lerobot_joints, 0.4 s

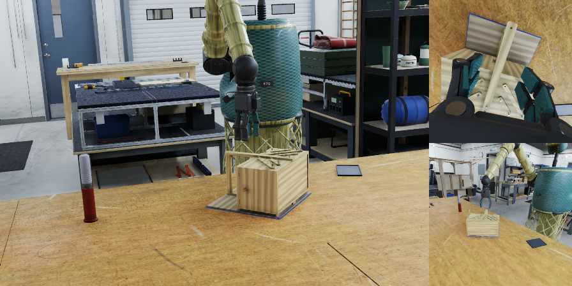R joints 137 -1 9 98 -9 -40 -44, 777 -131 239, 0 -1 -100, -85 52 0, 70. Torso joints 674. Base. Camera 2573 -239 626, -97 0 -22, 1 100 -5
{"j1.pos": 136.9, "j2.pos": -1.1, "j3.pos": 9.1, "j4.pos": 97.7, "j5.pos": -8.7, "j6.pos": -39.9, "j7.pos": -44.4, "grip.pos": 62, "t1.pos": 673.7, "forward.pos": 0.0, "left.pos": 0.0, "turn_left.pos": 0.0}

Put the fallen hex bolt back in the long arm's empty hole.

{"j1.pos": 136.6, "j2.pos": -0.4, "j3.pos": 10.2, "j4.pos": 97.9, "j5.pos": -10.9, "j6.pos": -39.9, "j7.pos": -48.1, "grip.pos": 62, "t1.pos": 673.7, "forward.pos": 0.0, "left.pos": 0.0, "turn_left.pos": 0.0}
